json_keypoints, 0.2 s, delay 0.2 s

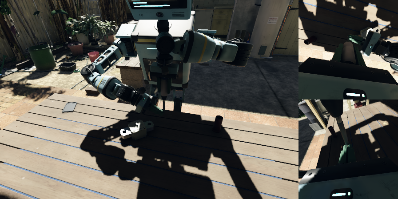R 475 76 177, 0 91 -42, 100 0 0, 3. L 478 91 312, -1 0 -100, -1 -100 0, 33. Base. Camera 1108 221 690, -79 -26 -55, -28 96 -4
{"right": {"points": [475.3, -32.8, 226.9, 464.1, 76.2, 176.7, 486.8, 76.2, 176.8]}, "left": {"points": [478.8, 90.8, 432.2, 477.8, 64.1, 312.3, 478.3, 116.9, 312.1]}, "base": [0.0, 0.0, 0.000]}

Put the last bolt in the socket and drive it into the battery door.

{"right": {"points": [475.3, -33.4, 223.8, 462.5, 76.2, 174.8, 488.4, 76.2, 174.9]}, "left": {"points": [478.5, 90.6, 429.1, 477.5, 79.9, 309.2, 477.7, 99.9, 309.1]}, "base": [0.0, -0.1, 0.000]}
